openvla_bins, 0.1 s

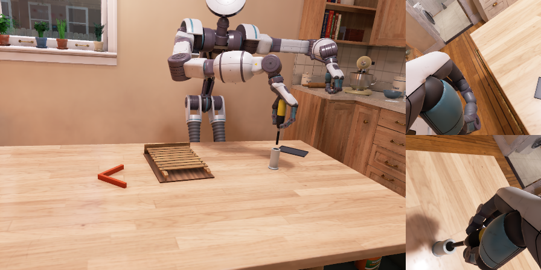R 335 -55 1402, -29 92 28, 75 40 -52, 20, tips 22 40 153, 33 81 154, 9 80 154. L 698 -222 1739, -8 96 29, -29 -30 91, 0, tips 24 -50 133, 28 -64 135, 9 -54 88. Base. Camera 539, 8 -95 -29

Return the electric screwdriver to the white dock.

128 130 128 128 128 128 11 128 128 128 128 128 128 128 128 128 128 128 128 128 128 128 0 128 128 128 128 128 128 128 128 128 128 128 128
